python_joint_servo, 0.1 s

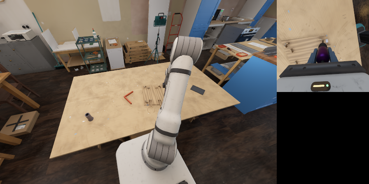R joints 35 36 108 -7 37 -101, 468 -313 168, -5 -6 -100, -94 33 2, 35. Torso joints 554. Base. Head -19 48. Camera -1 125 824, 64 -21 -74, -32 -95 0
arm.servo_j([0.620, 0.626, 1.880, -0.130, 0.648, -1.755])
arm.gripper.move(0.035)
torso.move(0.554)
base.move(0.000, 0.000, 0.000)
head.move(-0.324, 0.836)

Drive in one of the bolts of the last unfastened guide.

arm.servo_j([0.568, 0.648, 1.851, -0.233, 0.696, -1.626])
arm.gripper.move(0.000)
base.move(0.000, 0.000, 0.001)
head.move(-0.321, 0.836)
